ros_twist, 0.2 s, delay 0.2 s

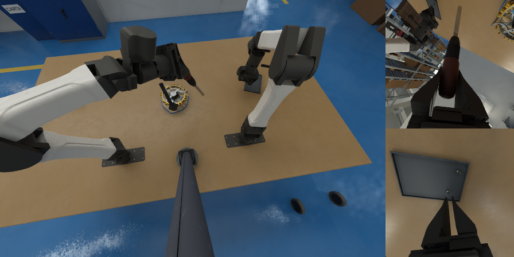R 370 -419 38, 0 -1 -100, -100 9 0, 10. L 276 -33 259, 65 -66 -39, 50 75 -43, 34. Camera -103 -9 621, 38 -6 -92, -15 -99 0

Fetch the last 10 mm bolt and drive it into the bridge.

right_twist: {linear: {x: 0.009, y: 0.000, z: -0.045}, angular: {x: 0.00, y: 0.01, z: 0.01}}
right_gripper: {position: 0.011}
left_twist: {linear: {x: 0.000, y: 0.000, z: 0.000}, angular: {x: 0.00, y: 0.00, z: 0.00}}
left_gripper: {position: 0.024}
